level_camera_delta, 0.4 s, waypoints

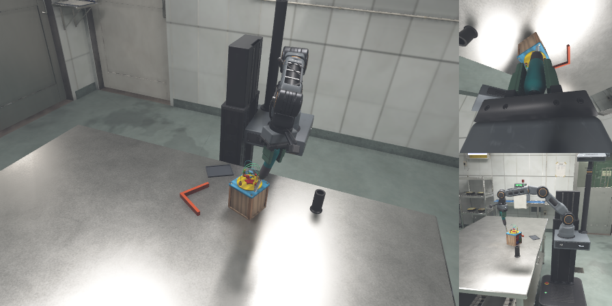R 163 573 874, -12 99 -1, -88 -11 -47, 30. Base. Camera 872, 3 54 84, 100 -5 0

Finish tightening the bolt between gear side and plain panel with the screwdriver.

R518480549481500479470 B500500500
